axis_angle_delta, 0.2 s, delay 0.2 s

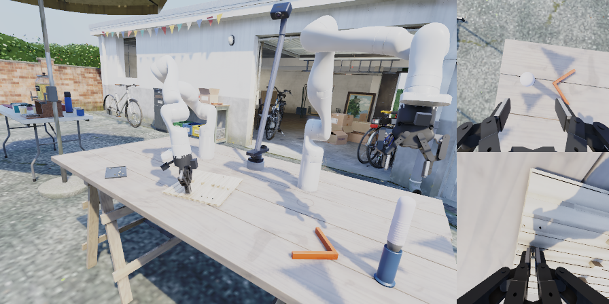R 520 -14 41, -9 15 -98, -87 -50 0, 6. L 460 672 297, 34 5 -94, 14 -99 0, 71. Camera 1170 656 466, -78 -57 -27, -60 80 6

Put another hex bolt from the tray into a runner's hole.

right position: 0.2 0.0 0.0; gripper: 0.0
